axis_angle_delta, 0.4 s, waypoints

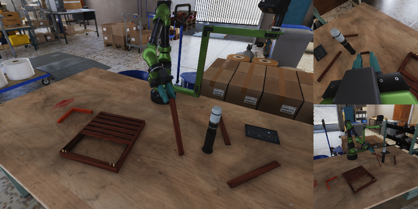R 331 204 230, 40 69 -61, 87 -50 0, 25. Camera 871 459 586, -72 -42 -54, -51 86 1

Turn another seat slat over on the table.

position: -5.8 -10.0 -7.7; rotation: -0.87 0.49 0.00 26.8; gripper: 2.3
